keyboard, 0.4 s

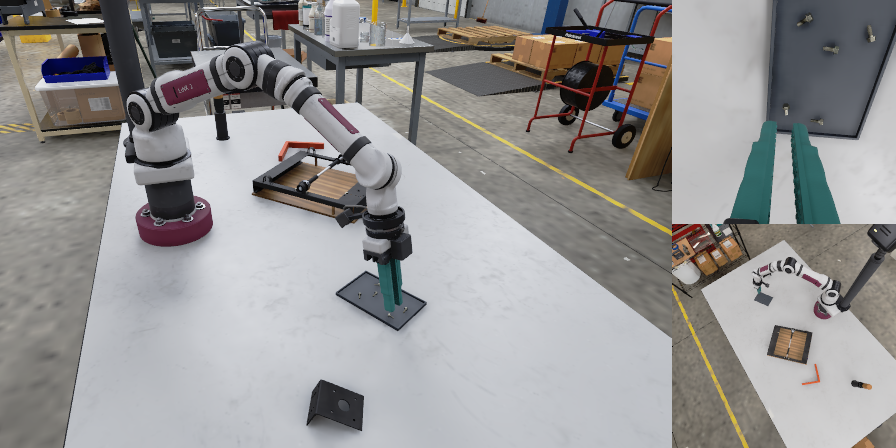R 109 531 614, 16 98 -14, 66 0 75, 12. Camera 575, 1 52 86, 100 -1 0

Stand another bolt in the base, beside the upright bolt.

> f16 w2
